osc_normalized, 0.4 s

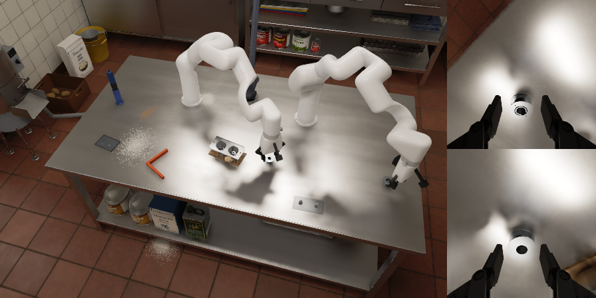R 401 198 808, 0 0 -100, 59 -81 -1, 58. L 420 780 824, 0 0 -100, 78 -62 0, 62. Camera 1519 353 2156, -62 -22 -76, -28 96 -4

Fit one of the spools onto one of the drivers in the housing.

[0.001, -0.001, -0.021, -0.002, -0.005, -0.005, -0.30, 0.000, 0.000, 0.000, 0.000, 0.000, 0.000, -0.39]
